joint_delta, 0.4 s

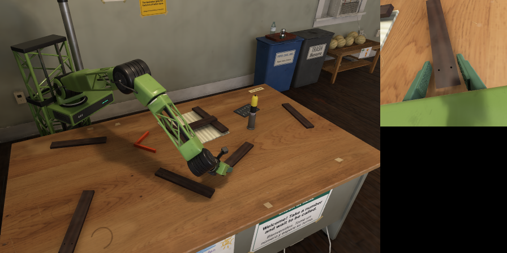R joints 12 66 64 57 67 57, 1104 -25 12, 14 76 -64, 98 -18 0, 58. Torso joints 569. Base. Camera 1425 -923 876, -41 72 -56, 87 49 -1

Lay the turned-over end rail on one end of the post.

R500492494488513510503 B500500500
